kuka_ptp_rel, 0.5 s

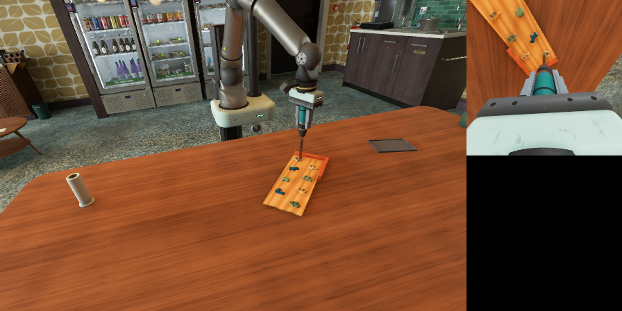R joints 2 28 24 102 -13 52 -81, 525 149 167, -1 1 -100, -95 -32 0, 33. Torso joints 472. Base. Camera 1218 -241 522, -84 15 -53, 22 97 -8

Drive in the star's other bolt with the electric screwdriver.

PTP_REL {A1 -0.05, A2 0.08, A3 -0.03, A4 0.07, A5 -0.04, A6 -0.14, A7 0.06}
GRIP(22.8)
